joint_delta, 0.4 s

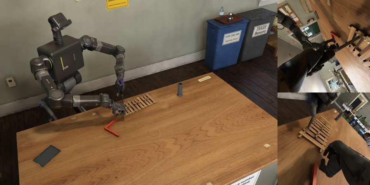R joints 75 22 -91 71 92 -43 -26, 548 -8 801, 0 0 -100, 37 93 0, 3, tips 18 34 106, 18 60 108, 6 43 75, -10 40 66, -21 39 59. L joints 37 53 -52 117 -133 19 108, 518 120 929, 95 -16 -27, 18 98 7, 0, tips 64 -96 79, 21 -29 73, 5 -27 62, -11 -25 57, -29 -45 74. Torso joints 282. Base. Camera 1502 -984 2001, -50 63 -59, 81 59 -5

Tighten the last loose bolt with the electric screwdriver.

R501500500500500499500500t500500499i500500500m500500500r500500499l500500500 L516505485495503495507500t500500501i501500496m500499499r500499498l500500500 B500500500
